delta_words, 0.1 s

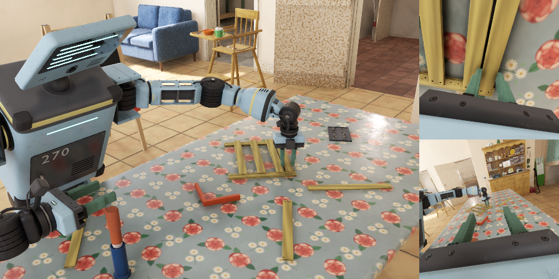R -256 481 770, 71 0 70, 70 0 -71, 58. L 275 783 1424, 0 100 -1, 100 0 2, 30. Base. Camera 810, -2 43 90, 100 4 0

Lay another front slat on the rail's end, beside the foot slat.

R tipaway 0 L right 0 tipaway 0 open 15 B500500500
